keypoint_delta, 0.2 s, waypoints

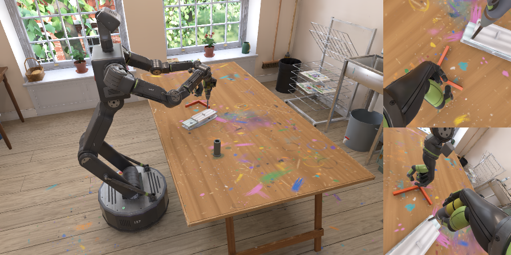R 83 798 1663, -1 100 4, 41 -3 91, 26, tips 16 28 123, 25 68 125, 5 69 125, -10 43 56, -22 42 51. L -18 897 1807, -61 73 -31, -77 -63 3, 3, tips 18 -34 106, 18 -60 108, 7 -44 74, -10 -40 66, -21 -39 60. Base. Camera 980, -2 55 84, 100 3 0

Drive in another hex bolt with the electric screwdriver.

R500509499506499512494500485t502525491i498487496m500487496r500499499l500500500 L501500500502504500495498501i500500500m500500499r500500500l500500500 B500500500
